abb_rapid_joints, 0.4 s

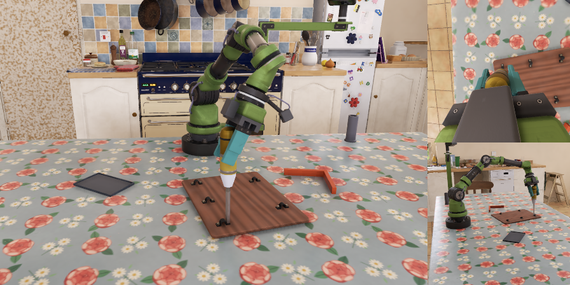R joints -27 46 -32 62 -27 83 60, 559 9 176, 14 -42 -90, -97 -22 -5, 41. Camera 1259 -83 433, -95 9 -31, 9 100 1
MoveAbsJ [-27.0,46.1,-31.6,62.0,-27.2,83.1,60.4], vmax, fine, tool0;
g_MoveTo 40.9;

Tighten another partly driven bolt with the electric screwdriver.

MoveAbsJ [-32.1,36.5,-33.3,79.7,-24.4,64.9,71.8], vmax, fine, tool0;
g_MoveTo 1.4;
